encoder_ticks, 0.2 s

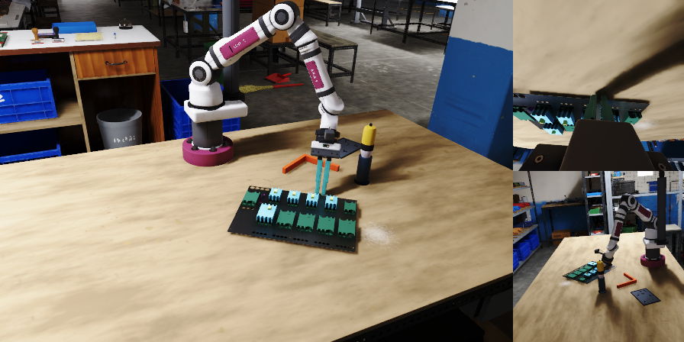R joints -47 48 105 -67 43 -58, 369 216 18, 40 -30 -87, 60 80 0, 6. Camera 1222 -380 621, -80 37 -47, 41 91 2
1517,2600,3245,1283,2532,1385,6

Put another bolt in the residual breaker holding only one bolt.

1517,2599,3245,1283,2532,1385,0
